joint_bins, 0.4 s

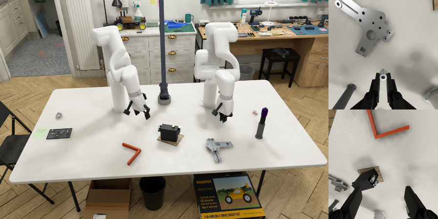R joints 29 -14 -8 137 12 53 59, 426 -154 963, 0 21 -98, -72 -68 -15, 83. L joints 6 -13 -7 144 -2 49 130, 430 337 911, 0 0 -100, -78 -63 0, 14. Camera 1769 -91 1938, -82 4 -58, 6 100 -2

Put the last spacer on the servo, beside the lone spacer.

127 127 121 129 134 128 177 230 151 144 151 109 134 131 121 17
